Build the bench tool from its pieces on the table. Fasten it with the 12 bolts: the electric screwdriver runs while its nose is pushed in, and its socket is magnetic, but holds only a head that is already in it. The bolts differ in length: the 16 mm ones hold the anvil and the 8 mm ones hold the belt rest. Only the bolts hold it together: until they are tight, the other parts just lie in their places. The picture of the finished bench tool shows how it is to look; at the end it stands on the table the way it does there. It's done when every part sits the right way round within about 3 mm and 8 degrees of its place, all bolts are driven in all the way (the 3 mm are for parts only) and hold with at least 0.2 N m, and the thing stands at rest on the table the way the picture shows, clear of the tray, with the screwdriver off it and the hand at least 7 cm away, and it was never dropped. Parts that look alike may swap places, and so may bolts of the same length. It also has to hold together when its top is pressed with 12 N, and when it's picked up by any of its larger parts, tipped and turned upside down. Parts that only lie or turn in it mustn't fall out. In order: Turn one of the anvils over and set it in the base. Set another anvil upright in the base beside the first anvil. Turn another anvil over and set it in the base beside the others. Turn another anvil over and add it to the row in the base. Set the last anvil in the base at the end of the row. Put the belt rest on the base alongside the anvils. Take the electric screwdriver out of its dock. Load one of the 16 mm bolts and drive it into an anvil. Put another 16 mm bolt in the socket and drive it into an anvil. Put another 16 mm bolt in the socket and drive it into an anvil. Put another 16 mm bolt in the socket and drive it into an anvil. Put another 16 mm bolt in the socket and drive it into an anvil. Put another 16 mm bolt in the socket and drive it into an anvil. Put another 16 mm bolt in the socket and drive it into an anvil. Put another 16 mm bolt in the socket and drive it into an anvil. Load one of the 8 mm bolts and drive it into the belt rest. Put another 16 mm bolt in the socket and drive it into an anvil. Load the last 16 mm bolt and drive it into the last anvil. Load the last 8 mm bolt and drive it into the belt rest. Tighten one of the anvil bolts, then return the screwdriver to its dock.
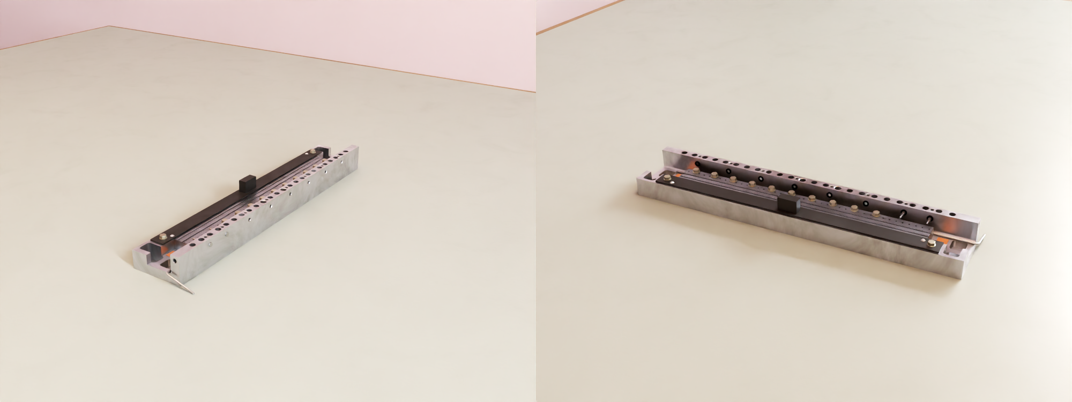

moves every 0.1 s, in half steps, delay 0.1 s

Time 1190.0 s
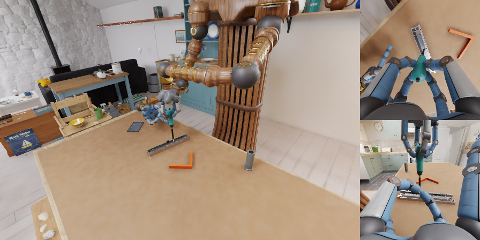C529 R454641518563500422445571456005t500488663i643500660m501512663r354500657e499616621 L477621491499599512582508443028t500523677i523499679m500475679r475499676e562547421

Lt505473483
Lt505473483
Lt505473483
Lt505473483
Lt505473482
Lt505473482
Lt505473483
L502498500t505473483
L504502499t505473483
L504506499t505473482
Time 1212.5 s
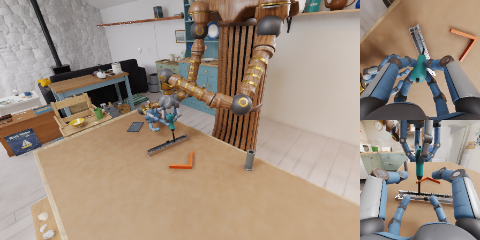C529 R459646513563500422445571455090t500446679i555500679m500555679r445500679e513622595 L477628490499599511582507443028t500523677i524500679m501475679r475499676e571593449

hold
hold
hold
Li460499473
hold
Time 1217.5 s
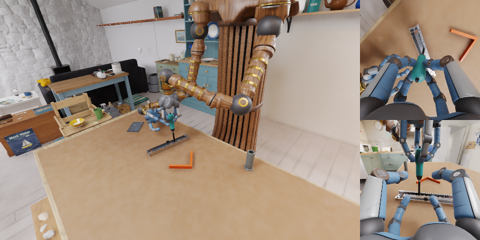C529 R459646513563500422445571455090t500446679i555500679m500555679r445500679e513622595 L477628490499599512582507443029t500523677i525500679m502475679r477499675e571593449

hold
hold
hold
hold
hold
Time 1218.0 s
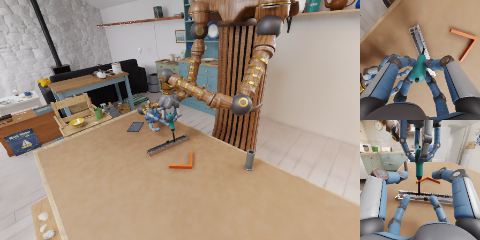C529 R459646513563500422445571455090t500446679i555500679m500555679r445500679e513622595 L477629490499599512582507443029t500523677i525500679m502475679r477499675e571593449

hold
hold
hold
hold
Rt500497501i505500501m500503501r495500501
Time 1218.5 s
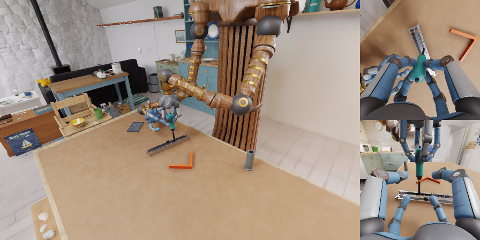C529 R459646513563500422445571455090t500446679i555500679m500555679r445500679e513622595 L477629490499599512582507443029t500523677i525500679m502475679r477498675e571593449

Rt500484503i521500503m500516503r479500503
Rt500466504i552500500m500535503r448500501 Lt501472483
Rt500457501i579500482m500545500r422500482 Lt501472483i459499472
Rt500466497i566500477m500539496r435500477 Lt501472483r542502467
Rt500479496 Lt501472482
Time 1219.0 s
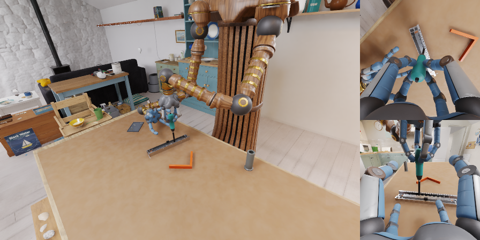C529 R459646513563500422445571455170t500405683i621500675m500594682r380500675e513622595 L477629490499599512582507443029t500523677i525500679m502475679r477499675e571593449

Rt500488496i514500489r484500488 Lt501472482
Rt500493498i506500495 Lt501471482
Rt500497499m500501500 Lt501471482
Rt500501500 Lt501471482m499545467
Lt501471482
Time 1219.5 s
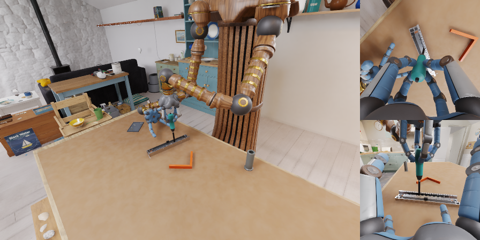C529 R459646513563500422445571455196t500388678i646500658m500610679r354500658e513622595 L477628490499599512582507443029t500523677i525499679m502475679r477499675e571593449

Lt501471482
Lt501471482i459500472
Lt501471482
Lt501471482
Lt501471482
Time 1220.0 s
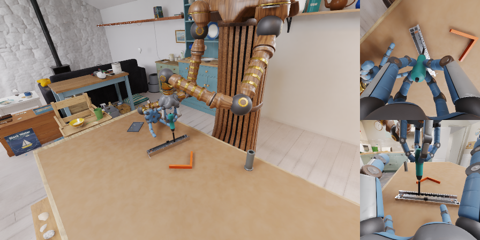C529 R459646513563500422445571455196t500390679i646500657m500610679r354500658e513622595 L477628490499599512582507443029t500524677i525500679m502475679r477499675e571593449

Lt501471482
Lt501471482
Lt501471482
Lt501471482i458499471
Lt501471482r541501468
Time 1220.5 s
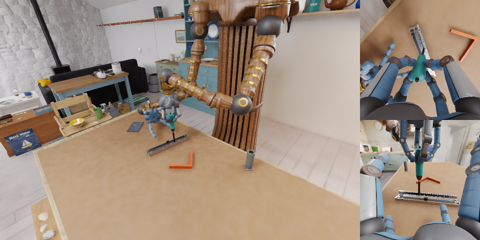C529 R459646513563500422445571455196t500390679i646500657m500610679r354500658e513622595 L477628490499599512582507443029t500524677i525500679m502475679r477499675e571593449

Rt500502500m500499500 Lt502471482
R497494503500500508500t500506500m500495500 L502498500t502471482
R489486506498498519500t500506500m500494500 L504490499t502471482e499488486
R478480511498498527500t500510500m500490500 L504482499t502471482e495480478
R470480513497496535500t500504502i499500501m500494502r501500501 L502476500t502471481e493478477
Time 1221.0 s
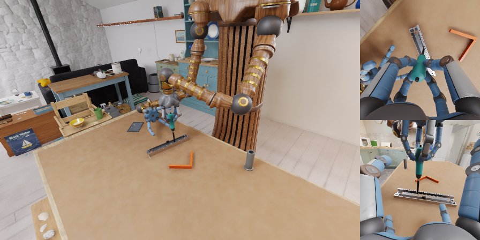C529 R457644514563505423439565454188t500397679i646500657m500604679r354500657e512622595 L477627490499599511582507443029t500524677i525500680m502475679r477499675e570592448

R467482517497494544500t500513503i496500503m500479504r506500505 L502460502t502471481e487462466
R465484520496494548500t500524503i493500506m500463503r507500506 L502444502t502471481r541502468e479440451
R465488520494492550500t500526502i492500506m500460501r508500506 L500424500t502471481e471416441
R461490520496488550500t500528498i492500506m500459495r508500506 L496408501t502471481r541502469e464394436
R461492520498486549500t500493497i498500501m500510496r501500501e460488515 L482402504t502470481e454398455
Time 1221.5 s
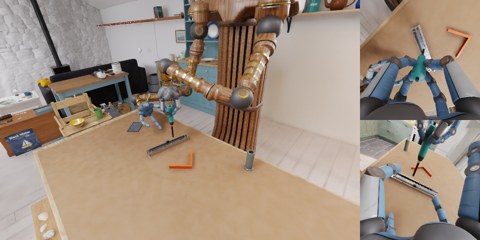C529 R448642518561526425422536449126t500422682i640500663m500568683r361500663e506621596 L477616491499599511582508443029t500524678i526500680m502475679r477499675e566579437

R461496520498484549500t500498497i509500493m500515497r491500493 L468402511t502470481
R462496522498482547500t500496498 L457406517t502470481e440412494
R463496520498480547500t500496499m500499499e464486516 L455410518t502470481i457499470e441394490
R465496518500478547500t500499500 L454410516t502470481e445392493
R463498520501478545500t500505500m500495500 L457410517t502470481r540502469e450382496
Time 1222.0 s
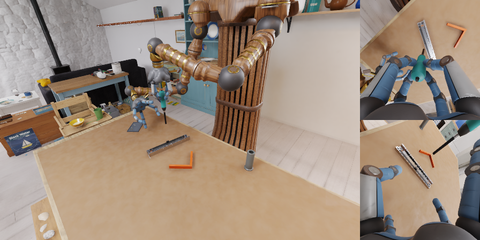C529 R436642524555551433424497435125t500426679i646500658m500570679r355500658e497618600 L467591494499599511582507443029t500524678i525500680m502475679r477499675e552552431

R463498518501476543500t500511500m500495500 L456410515t502470481e457366499
R461500518501474543500t500511500m500494500e460478523 L456410513t502470481r540502470e461384510
R463504518503470542500t500512500m500490500e457478538 L458414515t502470481
R464506522505470542500t500512500m500489500e456478544 L461422517t502470481
R463508520506470540500t500513500m500488500e457472546 L466434513t502470481
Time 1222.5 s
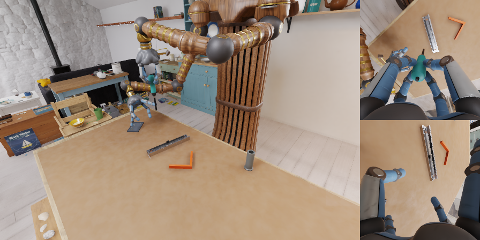C529 R423644530543573448453468417101t500439679i646500657m500559679r354500658e488614606 L453566498499599512582507443029t500524678i525500680m502475679r477499675e539523433

R463510520506468538500t500503499m500497499e453466549 L475444509t502470480
R465508518508466537500t500512497i498500502m500484496r502500501e450462552 L485456505t502470480i457499469e483466518
R463508520507464535500t500521493i494500505m500470490r505500504e450460545 L489468504t502470480e488466513
R463510520509462533500t500525491i491500508m500466486r508500506 L494480501t502470480m497544467
R463510520511462532500t500529486i492500507m500464478r508500506 L500490500t502470480
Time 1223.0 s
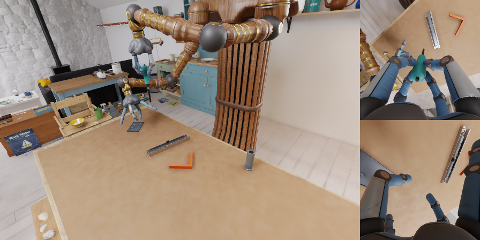C529 R413647535531588463491464407063t500457676i644500659m500539675r357500660e476605619 L447555500499599512582508443029t500524677i525500680m502475679r477499675e534512439

R465510518513462532500t500492502i497500502m500508498r500501500 Lt502470480
R463512518513462530500t500491502i507500493m500507499r492500494 Lt502470481m498544468r540502471
R463512520514460528500t500487499e462468512 Lt503470481
R463512520516460525500t500504491m500498499 Lt503470481r539502471
R465512520517460523500t500510492m500494499 Lt503470481
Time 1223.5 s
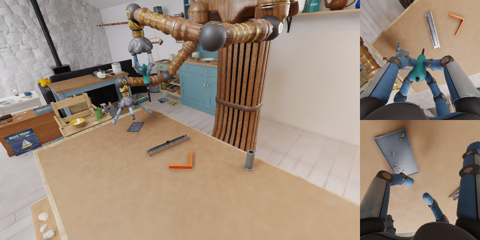C529 R400652542513598484539480410039t500465668i639500664m500523663r354500658e468598623 L446554500499599512582508443029t500524678i525500680m502475679r477499675e533511439

R467512517519460523500t500514496m500494500 L504496501t503470481
R469518517519462521500t500514499m500494500 Lt503470480
R472530514516466517500t500512500m500495500 Lt503470480
R484540510511478512500t500505500m500494500 Lt503470480i456499468
R495544503506490507500t500503499m500498499 Lt503470480
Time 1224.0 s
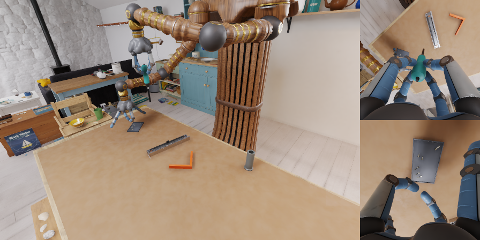C529 R390659547498600502570503429011t500485663i640500663m500515663r354500658e461591625 L446554501499599512582508443029t500524678i525500680m502475679r477499675e533511439

R502538500t500505496i504500496m500491494r502500502 Lt503470480
R502528502t500510493i501500500m500485489r506500505 Lt503470480
R502516502t500511492i496500503m500484487r509500508 Lt503470480r539502472
Rt500507495i494500505m500490492r508500507 Lt503470480
Rt500497504i507500494m500506505r495500495 Lt503470480
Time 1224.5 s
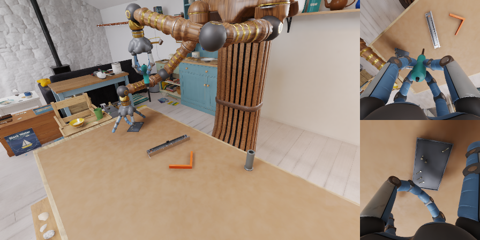C529 R390668547497600504572505430000t500491659i638500665m500506657r361500663e462593623 L446554501499599512582508443029t500524677i525500680m502475679r477499675e533511439

Rr493500494 Lt503470480
Rr491500492 Lt503470480
Rm500503502r495500496 Lt503470480
Rr496500496 Lt503470480
Ri501500499r498500498 Lt503470480r538502472
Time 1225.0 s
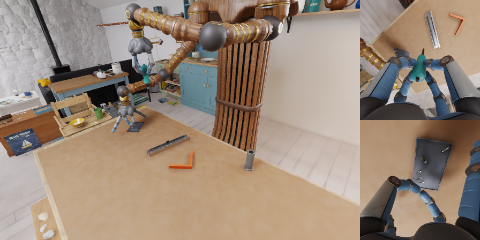C529 R390668547496600503572505430004t500488663i645500658m500511662r356500659e462593623 L446554501499599512582508443029t500524677i525500680m502475679r477499675e533511439

Lt503470480
Lt503470480
Lt503470480r538502473
Lt503470480
Lt503470480m498544468
Lt503470480i455499467
Lt503470480
Lt503470480
Lt503470480
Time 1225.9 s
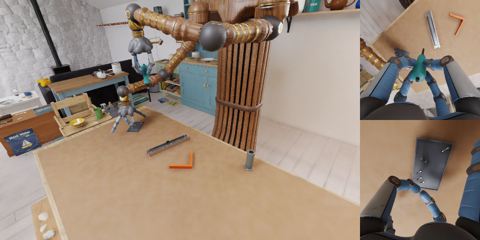C529 R390668547496600503572505430004t500488663i646500657m500512663r354500658e462593623 L446554501499599512582508443029t500524677i525500680m501475679r477500675e533511439

Lt503470480
Lt503470480
Lt503469480i455500467
Lt503469480
Lt503469480
Lt503469480
Lt503469480r538501474
Lt503469480
Lt503469479
Lt503469479
Lt503469479
Lt503469479
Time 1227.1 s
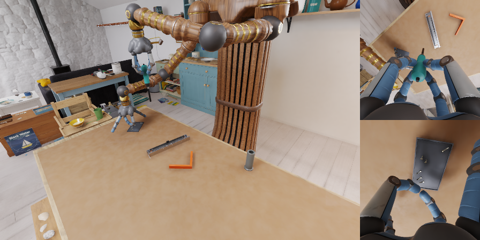C529 R390668547496600503572505430004t500488663i646500657m500512663r354500658e462593623 L446554501499599512582508443029t500524677i525500679m501475679r476499675e533511439

Lt503469479
Lt503469479i455500466
Lt503469479
Lt503469479
Lt503469479
Lt503469479
Lt503469479r537501474
Lt503469479
Lt503469479
Lt504469479
Lt504469479i455501466
Lt504469479
Lt504469479
Lt504469479
Lt504469479
R504510499 Lt504469479
R506528499500502500500 Lt504469479
R506536499 Lt504469479
R506532499 Lt504469479
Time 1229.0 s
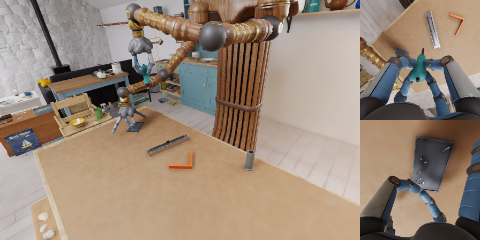C529 R390671547497600503571505430004t500488663i646500657m500512663r354500658e463594622 L446554501499599512582508443029t500524677i525500679m501475679r476500675e533511439

R504524499 Lt504469479m499543469
R504520499e494498491 Lt504469479
R504516499 Lt504469479r537501475
R502510500 Lt504469479
R502506500 Lt504469479
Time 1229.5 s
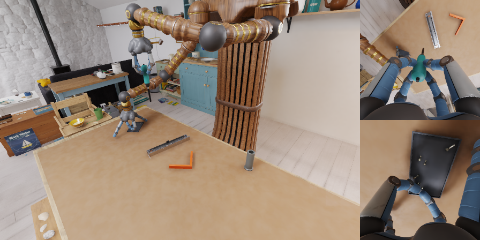C529 R391678547497600504571505430004t500488663i646500657m500512663r354500658e463595621 L446554501499599512582508443029t500524677i525500679m501475679r476499675e533511439

R502504500 Lt504469479
Lt504469479
R502500500 Lt504469479
Rt500504501m500497501 Lt504469479
Rt500505500m500496501 Lt504469479
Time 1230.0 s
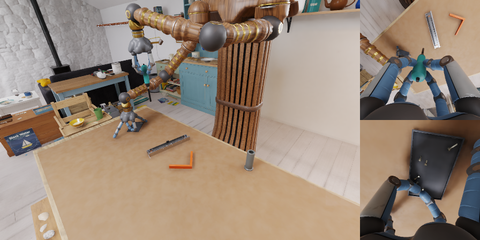C529 R390680546497600503571505430004t500488663i646500657m500511662r354500658e463595621 L446554501499599512582508443029t500524677i525500679m501475679r476499675e533511439

Rt500505500m500496501 Lt504469479
Rt500501499i499500500m500499499 Lt504469479r536500475
Rt500502498i495500504m500497497r505500505 Lt504469479
Ri492500506r508500506 Lt504469479i455501467
Ri493500506m500497498r508500506 Lt504469479r536501475
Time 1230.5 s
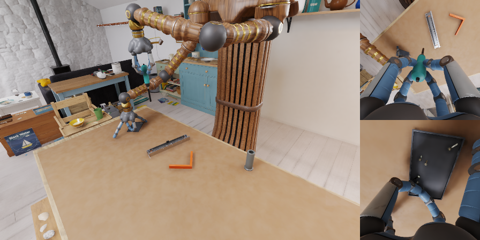C529 R390680546497600503571505430000t500492662i644500659m500508662r355500659e463595620 L446554501499599512582508443029t500524677i525500679m501475679r476499675e533511439

Ri493500506r508500506 Lt504469479
Ri493500505r508500506 Lt504469479
Ri492500506r508500505 Lt504469479
Ri493500505r507500505 Lt504469478
Ri493500505r507500504 Lt504469478
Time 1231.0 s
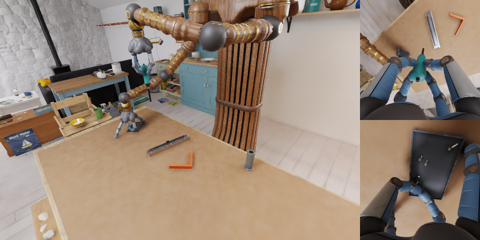C529 R390680546496600503571505430000t500493662i635500667m500508662r366500667e463595620 L446554501499599512582508443029t500524677i525500679m501475679r476499675e533511439

Ri495500503r507500504 Lt504469479
R504498501r506500504 Lt504469479
R504496501r506500504 Lt504469480
R504494501i495500503 Lt504469479
R504494501i494500503 Lt504469479r536501476
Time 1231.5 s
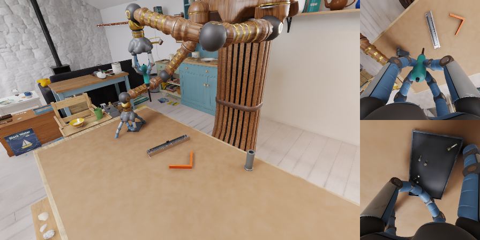C529 R390679547496600503571505430000t500493662i632500668m500508662r369500669e464595621 L446554501499599512582508443029t500524677i525500679m501475679r476499675e533511439

Ri495500503 Lt504469479
Lt504469479
Lt504469479
Lt504469479
Lt504469479
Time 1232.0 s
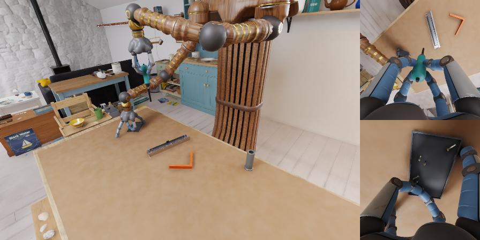C529 R391679547496600503571505430000t500493662i628500670m500508662r371500670e464595621 L446554501499599512582508443029t500524677i525500679m501475679r476499675e533511439

Ri498500501 Lt504469479
R502494502t500501500i501500500m500498499r500501500 Lt504469479
R502492502i502500499r498500499 Lt504469479
R502488500t500500501i504500497m500499499r496500497 Lt504469479r535501476
R502484500i505500496r495500496 Lt504469479
R502484500i506500496r495500496 Lt504469479
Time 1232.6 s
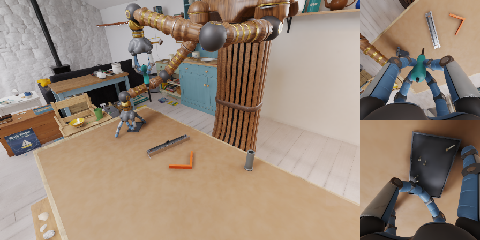C529 R391677547497600503571505430000t500493662i631500669m500508662r369500669e463595621 L446554501499599512582508443029t500524677i525500679m501475679r476499675e533511439

R502484500i505500497m500499500r495500497 Lt504469479
R502482500i504500497r496500497 Lt504469479
R502480502i503500498r497500498 Lt504469479
R502476502t500501499r498500498 Lt504469479
R502470500i502500499r498500498 Lt504469479
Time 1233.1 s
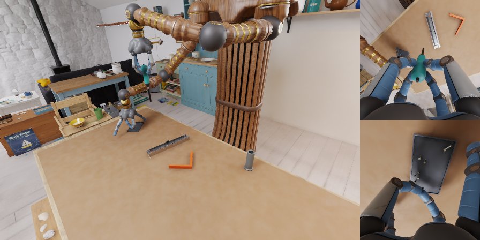C529 R391673547496600503571505430000t500493663i638500664m500508663r363500664e463594622 L446554501499599512582508443029t500524677i525500679m501475679r476499675e533511439

R502468500i501500499r498500499 Lt504469479
R502472502 Lt504469479
R502484500i501500499 Lt504469479
Lt504469479
Lt504469479
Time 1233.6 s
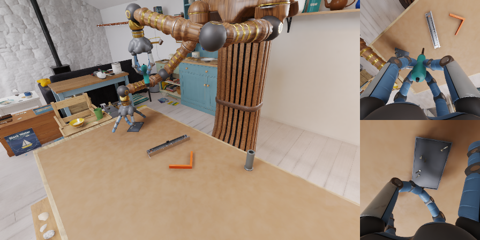C529 R390667547496600503571505430000t500493663i640500663m500508663r360500663e462593623 L446554501499599512582508443029t500524677i525500679m501475679r476499675e533511439

Lt504469479
Rr500500499 Lt504469479
Lt504469479
Rr499500499 Lt504469479
Lt504469479
Lt504469479
Lt504469479
Lt504469479
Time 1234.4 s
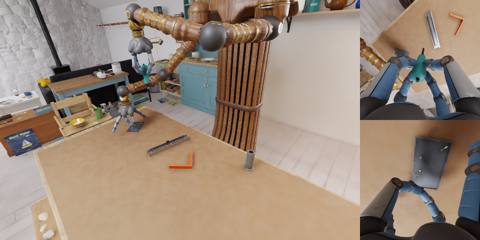C529 R390667547496600503571505430000t500493663i641500662m500508663r359500662e462593623 L446554501499599512582508443029t500524677i525500679m501475679r476499675e533511439

Lt504469479r535501477
Lt504469479
Lt504469479
Lt504469479
Lt504469479
Lt504469479m499543470
Lt504469479
Lt504469479
Lt504469479
Lt504469479
Lt504469479
Lt504469479
R502494502 Lt504469479
R502484502 Lt504469479
R504470499498502498500 Lt504469479
R509454496493508495500 Lt504469479
R515446493487516488500 Lt504469479
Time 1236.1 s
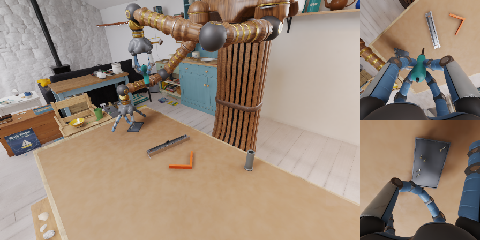C529 R390664547497600503571504429000t500493663i641500662m500508663r360500662e462593624 L446554501499599512582508443029t500524677i525500679m501475679r476499675e533511439

R526456488479528478500 Lt504469479i455501466m500543469
R537470480471540467500e515516493 Lt504469479
R540478477467544462500 Lt504469479i455501467
R540478477469544458500 Lt504469479i456501468
R542478477470544453500 Lt504469479
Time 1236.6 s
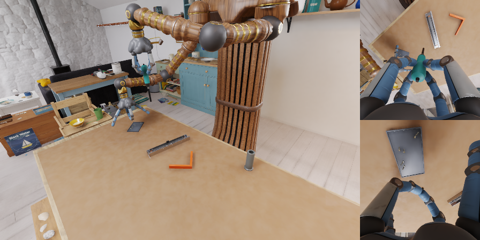C529 R398654542517596480545474414000t500493663i641500662m500508663r360500662e466596624 L446554501499599512582508443029t500523677i525500679m502475679r476499675e533511439

R544476476473542450500 Lt504469479i455501467
R544478476477538448500 Lt504469479
R544480476478536445500e513512483 Lt504469479
R542480477480534443500 Lt504469479
R542478477483530440500 Lt504469479
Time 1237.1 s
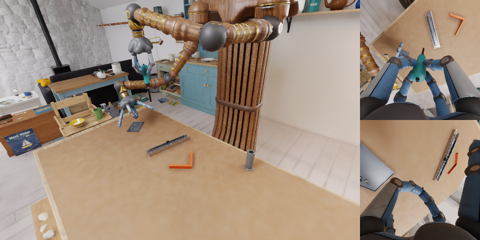C529 R410647534543573447490446417000t500493663i641500662m500508663r360500662e473603620 L446554501499599512582508443029t500524677i525500679m502475679r476499675e533511439

R544478476485526438500 Lt504469479
R546478476485522438500 Lt504469479
R546476476486518435500 Lt504469479
R546476474488514435500 Lt504469479
R545480472488510433500 Lt504469479
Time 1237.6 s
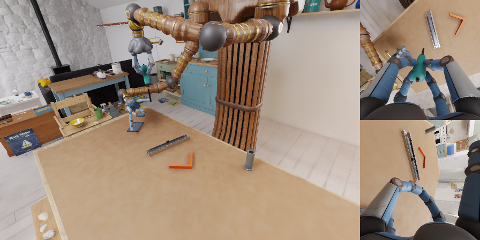C529 R422640527560534427441457432000t500493663i641500662m500508663r360500662e478608614 L446554501499599512582508443029t500524677i525500679m502475679r476499675e533511439

R550480473490506433500e511510475 Lt504469479r535502477
R552480466490502435500 Lt504469479
R555480460490500441500 Lt504469479
R559486449494498460500 Lt504469479
R557488441496498482500 Lt504469479
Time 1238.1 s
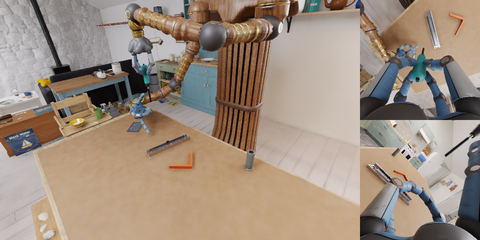C529 R434633518562489423422495438000t500493663i641500662m500508663r360500662e486612606 L446554501499599512582508443029t500524677i525500679m502475679r476499675e533511439

R550490445 Lt504469479
R542492456 Lt504469479
R530494469 Lt504469479
R520494479 Lt504469479
R512494489 Lt504469479
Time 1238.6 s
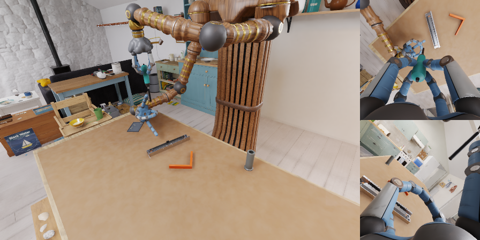C529 R446631505562483424422500437000t500493663i641500662m500508663r360500662e495617601 L446554501499599512582508443029t500524677i525500679m502475679r476499675e533511439

R507496496 Lt504469479
Lt504469479
Lt504469479
Lt504469479
Lt504469479
Lt504469479i456500468
Lt504469479
Lt504469479i455500467
Lt504469479
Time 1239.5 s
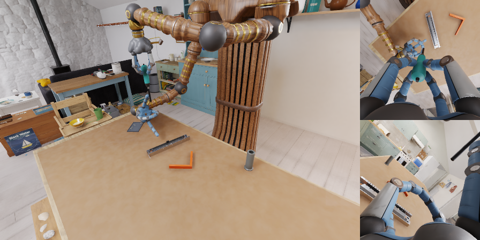C529 R447630504562483423422500437000t500493663i641500662m500508663r360500662e496617601 L446554501499599512582508443029t500523677i525500679m502475679r476499675e533511439

Lt504469479
Lt504469479
Lt504469479
Lt504469479
Lt504469479
Lt504469479
Lt504469479
L504498499t504469479
L504504499500506500500t504469479
L502514500500512500500t504469479
L500524502500518500500t504469479
L500530502500524500500t504469479e495514505
Re489498506 L500536500500528502500t504469479
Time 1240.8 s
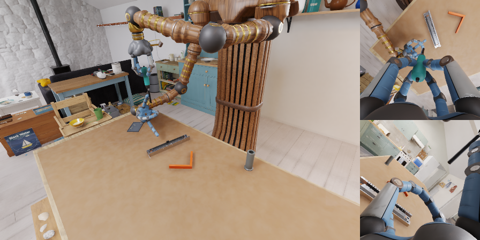C529 R447630504562483423422500437000t500493663i641500662m500508663r360500662e496617601 L446557501500599512577507437029t500523677i525500679m502475679r476499675e533513440

L500538500500530502500t504469479
L500538500500530500500t504469479
L500536502500528500500t504469479
L500528502500522500500t504469479
L502524502500518500500t504469479r535503477
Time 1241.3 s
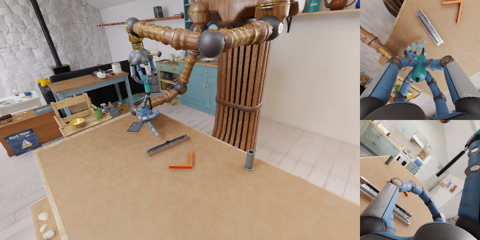C529 R447630504562483423422500437000t500493663i641500662m500508663r360500662e495617602 L445569501503599512557508418029t500523677i525500679m502475679r476499675e532518441

L502516500500514502500t504469479
L502510500500510502500t504469479
L502506500498506500500t504469479i455500466
L502502500498504500500t504469479r535502477
Lt504469479
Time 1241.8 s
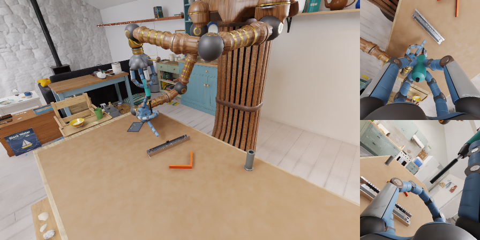C529 R447630504562483423422500437000t500493663i641500662m500508663r360500662e495618602 L445574501504599511546508412029t500524677i525500679m501475679r476499675e531521442

Lt504469479
Lt504469479
Lt504469479
Lt504469479
Lt504469479
Lt504469479
Lt504469479
Lt504469479
Lt504469479
Lt504469479i455501467
Lt504469479
Lt504469479
Lt504469479
Lt504469479
Lt504469479
Lt504469479
Lt504469479
Lt504469479
Lt504469479
Lt504469479m500543470
Lt504469479
Lt504469479
Lt504469479
Lt504469479
Lt504469479
Lt504469479
Lt504469479
Lt504469479
Lt504469479
Lt504469479
Lt504469479
R502496500 Lt504469479
R503492493500500498500 Lt504469479
R502488489 Lt504469479
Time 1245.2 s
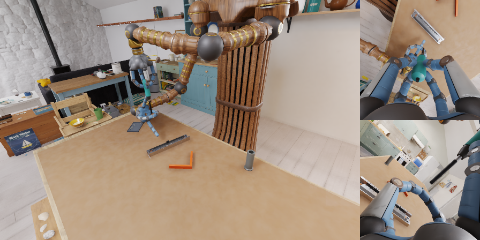C529 R447630504562483423422500437000t500493663i641500662m500508663r360500662e495617602 L444574501504599511545507411029t500524677i525500679m502475679r476499675e531521442

R501486487500500498500 Lt504469479
R500486490 Lt504469479
R500486492500502498500 Lt504469479
R501488494 Lt504469479
R503490495500500498500 Lt504469479
